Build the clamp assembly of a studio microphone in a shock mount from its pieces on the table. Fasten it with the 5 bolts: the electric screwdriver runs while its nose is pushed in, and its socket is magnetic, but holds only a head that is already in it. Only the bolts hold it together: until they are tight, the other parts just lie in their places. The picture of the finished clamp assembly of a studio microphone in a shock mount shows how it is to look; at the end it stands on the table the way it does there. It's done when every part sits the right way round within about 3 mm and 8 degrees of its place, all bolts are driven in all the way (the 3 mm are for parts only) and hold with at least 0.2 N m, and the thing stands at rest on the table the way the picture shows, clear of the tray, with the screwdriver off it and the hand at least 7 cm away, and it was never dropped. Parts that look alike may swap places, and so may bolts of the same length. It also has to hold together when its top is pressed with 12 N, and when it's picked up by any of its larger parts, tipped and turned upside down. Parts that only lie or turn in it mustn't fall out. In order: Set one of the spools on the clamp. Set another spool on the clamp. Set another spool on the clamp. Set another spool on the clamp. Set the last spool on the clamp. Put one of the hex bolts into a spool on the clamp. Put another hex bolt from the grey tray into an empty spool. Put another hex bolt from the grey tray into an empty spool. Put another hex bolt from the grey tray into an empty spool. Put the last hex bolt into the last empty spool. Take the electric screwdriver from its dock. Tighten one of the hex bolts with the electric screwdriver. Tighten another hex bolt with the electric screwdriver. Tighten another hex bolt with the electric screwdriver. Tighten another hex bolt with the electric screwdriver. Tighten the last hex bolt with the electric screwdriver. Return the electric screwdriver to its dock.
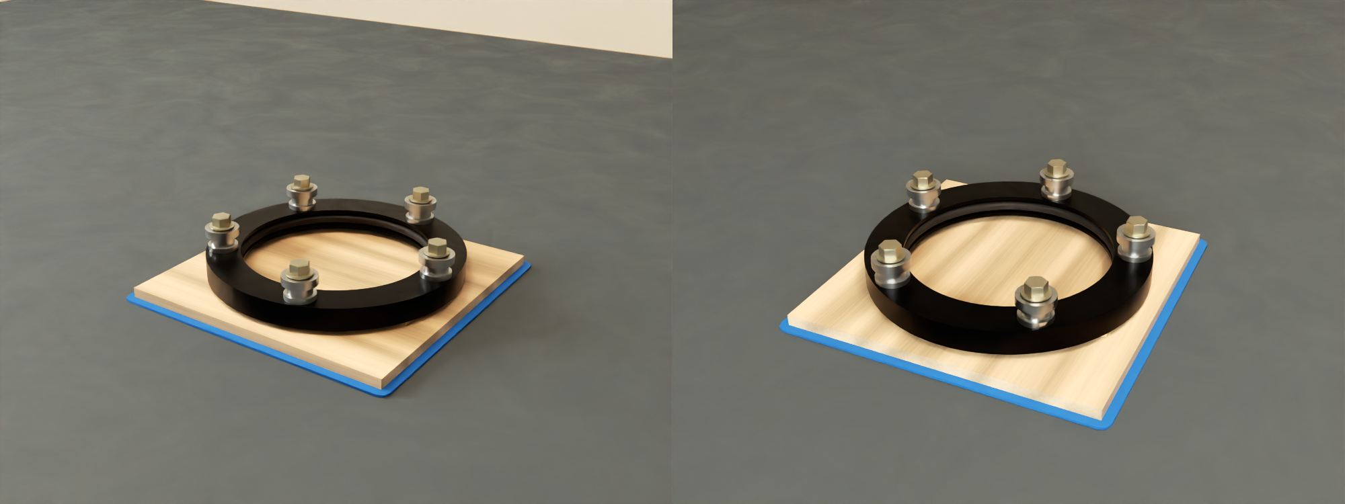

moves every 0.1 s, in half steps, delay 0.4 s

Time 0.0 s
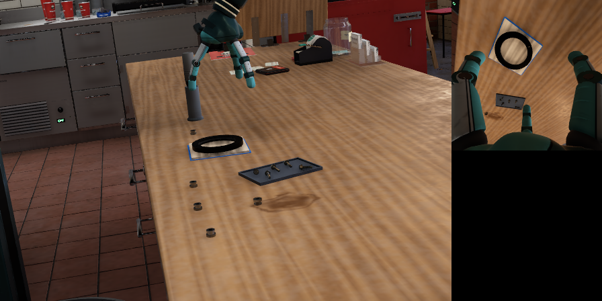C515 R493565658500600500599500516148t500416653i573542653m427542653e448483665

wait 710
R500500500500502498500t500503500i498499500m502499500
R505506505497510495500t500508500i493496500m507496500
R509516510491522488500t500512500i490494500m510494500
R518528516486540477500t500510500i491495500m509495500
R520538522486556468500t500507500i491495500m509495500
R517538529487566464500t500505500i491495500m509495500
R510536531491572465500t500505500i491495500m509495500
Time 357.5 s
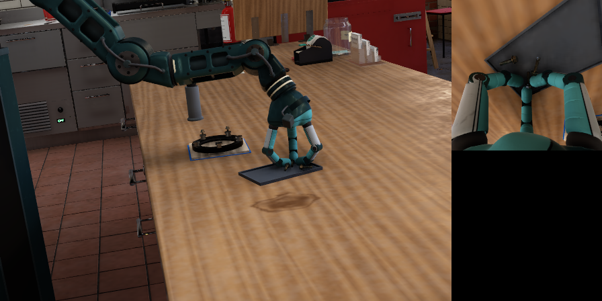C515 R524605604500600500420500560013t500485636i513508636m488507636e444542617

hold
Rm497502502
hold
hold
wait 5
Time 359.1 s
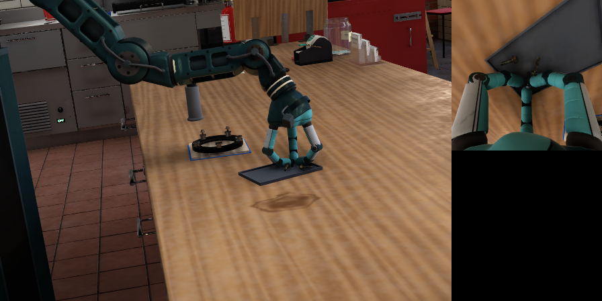C515 R524605604500600500420500560014t500485636i513508637m487507636e444542617

Rm497502503
hold
hold
hold
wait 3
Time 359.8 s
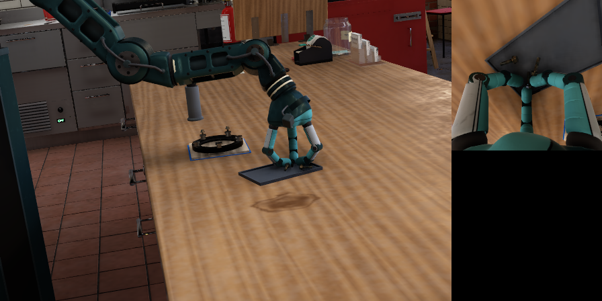C515 R524605604500600500420500560014t500485636i513508637m487508637e444542617

hold
hold
hold
Rm497502502
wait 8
Rm498501502
Rt500505501i495497500m504498501
R497504503t500505500m504498500
Rt500505500i495497500m505497500
Rt500500499i499499499m501499499
R496506499t500502498i497498497m503498497
hold
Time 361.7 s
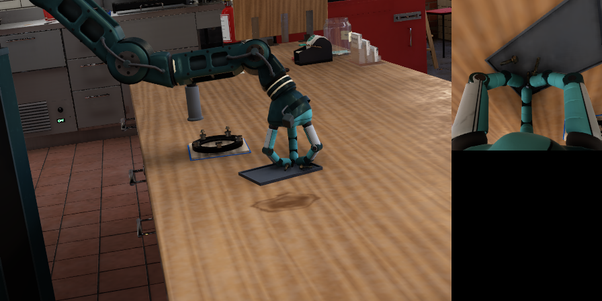C515 R524605604500600500420500560012t500486637i512507637m488507637e444542617

hold
hold
hold
hold
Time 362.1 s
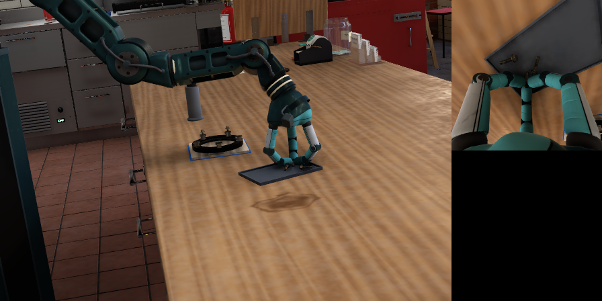C515 R523605604500600500420500560006t500488636i510506637m490506636e443542617

hold
hold
hold
hold
Rm502498499
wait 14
Rm502498499
Rm502498499
Rm502498499
Rm502498499
Rm502498499
Rm502498499
Rm502498499
Rm502498499
Rm502498499
Rm502498499
Rm502498499
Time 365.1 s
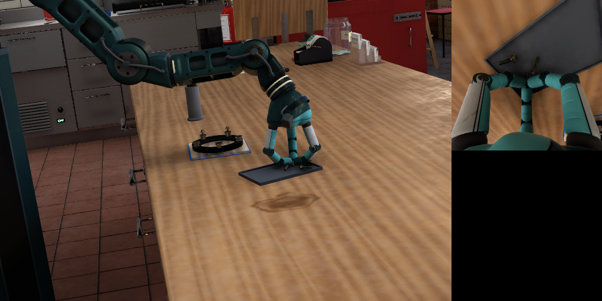C515 R523605604500600500420500560006t500489636i509505636m490506636e443542617

Rm502498499
Rm502498499
Rm502498499
Rm502498499
Rm502498499
Rm502498499
R498500500m502498499
R496490499500500500500m502498499
R489482490507502496500m503498499
R472480464531510490500
R454482439552516485500m503497498
R445484425564520484500m503497498
R446488423566520484500m503497498
R453494433559516488500m503497498
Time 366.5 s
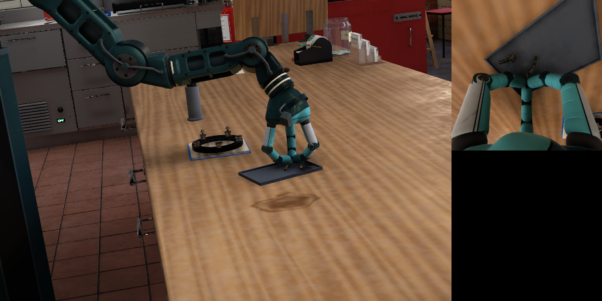C515 R523604604501600501420500560006t500489636i509505636m490506637e442544617

R463502451546512493500m503497498
R483508473524506496500m503497498
R493514489m503497498
R497512497m503497498
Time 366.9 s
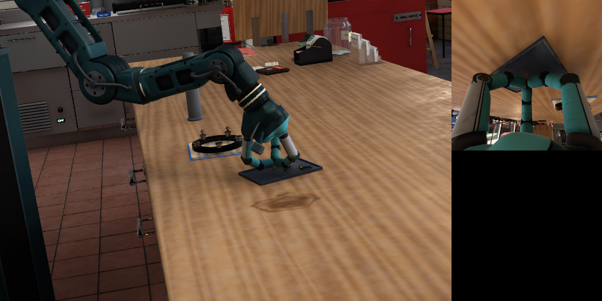C515 R512599589515589544428480566006t500489636i509505636m490506637e430549602

R499508496m503497498
R499506494m503497498
R498502492m503497498
R498498490m503497497
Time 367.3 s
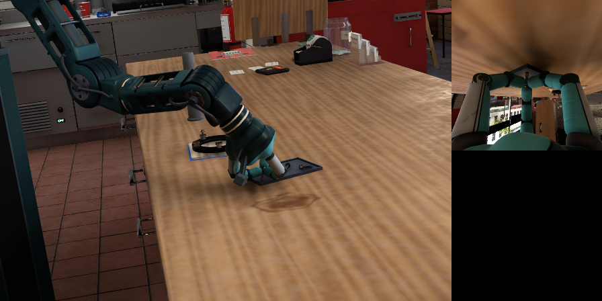C515 R507601583521577561431468564006t500489636i509505636m490506637e427548595

R496498491m503497497
R496498491m503497497
R498498490m503497497
R497496488m504497498
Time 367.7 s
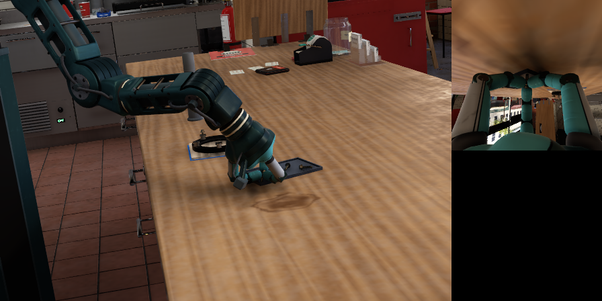C515 R507602582521577561431468564006t500489636i509505636m490506637e428548595

R497498488m503497498
R497500488m503497498
R498502492496500501500m504497498
R497502497483500506500m504497498
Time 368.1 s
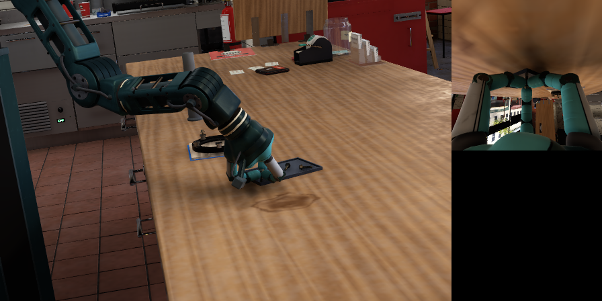C515 R506601581521577561431468564006t500489636i509505636m489506636e428548594

R498502500470500512500m504497497
R499502502466500514500m504496497
R499504502465500515500m504496497
R500504502464500513500i498500499m504496498
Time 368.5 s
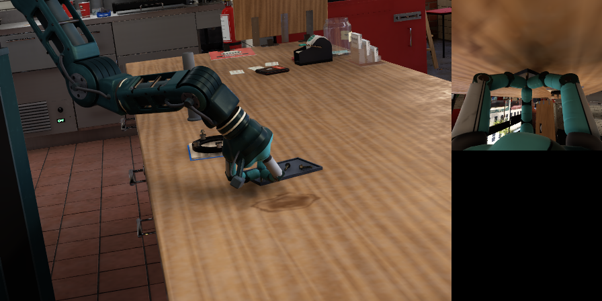C515 R506600578521577560431469565005t500490636i508505635m489506637e428547594

R500504502466500512500m504497498
R499504502466500514500m504497498
R499506502465500515500m504497499
R501506504464500513500m503497499
